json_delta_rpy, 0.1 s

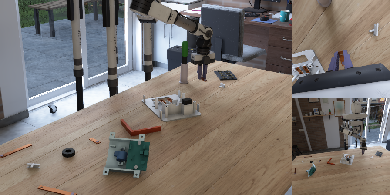R 578 -2 88, 0 1 -100, 52 85 0, 15. Base. Camera 1580 -1749 779, -57 73 -37, 79 61 0

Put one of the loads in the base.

{"arm": {"position": {"x": 2.6, "y": -23.4, "z": 0.8}, "rotation": {"roll": -0.3, "pitch": 0.2, "yaw": 0.4}, "grip": 0.00}}
